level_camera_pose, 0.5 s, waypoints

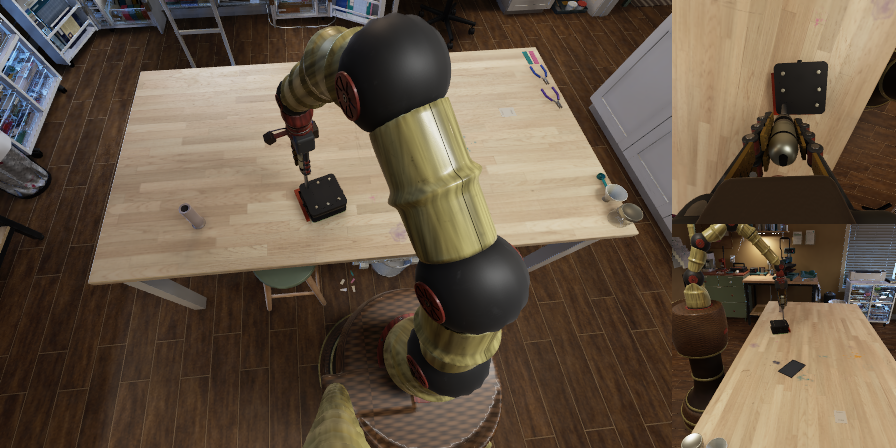R -95 763 549, -2 100 6, 40 6 -92, 32. Base. Camera 979, 0 91 42, 100 0 0
R476691387498600506540506408032 B500500500

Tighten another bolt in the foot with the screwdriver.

R482693376485592536537539416000
